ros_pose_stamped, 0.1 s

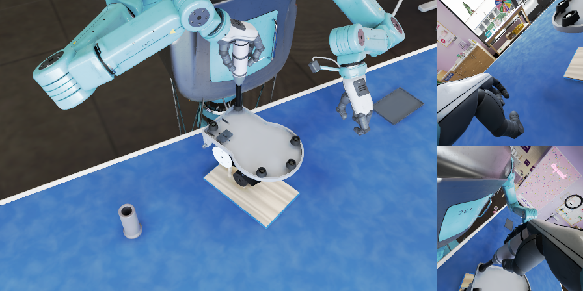R 302 -103 338, -3 5 -100, 1 100 5, 26, tips 8 28 123, 25 68 125, 7 70 125. L 447 155 143, 0 0 -100, -100 0 0, 21, tips 17 -22 106, 17 -72 108, 7 -43 74. Base. Camera 963 -477 980, -56 28 -78, 44 90 0
right_pose: {position: {x: 0.3016, y: -0.1026, z: 0.3380}, orientation: {x: -0.005, y: -1.000, z: -0.026, w: 0.015}}
right_gripper: {position: 0.0263}
right_thumb: {thumb_x: 0.0081, thumb_y: 0.0276, thumb_z: 0.1230}
right_index: {index_x: 0.0246, index_y: 0.0678, index_z: 0.1248}
right_middle: {middle_x: 0.0070, middle_y: 0.0700, middle_z: 0.1249}
left_pose: {position: {x: 0.4470, y: 0.1549, z: 0.1429}, orientation: {x: -0.707, y: 0.707, z: -0.001, w: 0.001}}
left_gripper: {position: 0.0212}
left_thumb: {thumb_x: 0.0166, thumb_y: -0.0217, thumb_z: 0.1064}
left_index: {index_x: 0.0168, index_y: -0.0723, index_z: 0.1079}
left_middle: {middle_x: 0.0065, middle_y: -0.0434, middle_z: 0.0743}
base: {forward: 0.0000, left: 0.0000, turn_left: 0.000}

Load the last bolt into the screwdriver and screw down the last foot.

right_pose: {position: {x: 0.3009, y: -0.1037, z: 0.3271}, orientation: {x: -0.003, y: -1.000, z: -0.022, w: 0.020}}
right_gripper: {position: 0.0111}
right_thumb: {thumb_x: 0.0162, thumb_y: 0.0500, thumb_z: 0.1162}
right_index: {index_x: 0.0225, index_y: 0.0578, index_z: 0.1221}
right_middle: {middle_x: 0.0065, middle_y: 0.0600, middle_z: 0.1220}
left_pose: {position: {x: 0.4476, y: 0.1547, z: 0.1429}, orientation: {x: -0.707, y: 0.707, z: -0.001, w: 0.001}}
left_gripper: {position: 0.0210}
left_thumb: {thumb_x: 0.0162, thumb_y: -0.0215, thumb_z: 0.1064}
left_index: {index_x: 0.0162, index_y: -0.0716, index_z: 0.1071}
left_middle: {middle_x: 0.0057, middle_y: -0.0434, middle_z: 0.0746}
